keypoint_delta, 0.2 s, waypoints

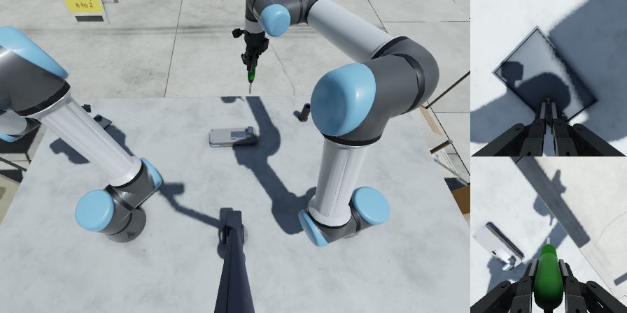R 71 590 742, 0 100 0, 61 0 80, 31. L -719 808 580, 0 100 0, 33 0 -94, 6. Camera 845, 0 89 46, 100 0 0

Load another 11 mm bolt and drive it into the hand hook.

R500498499506501508494501493 L500505500501501496498501504
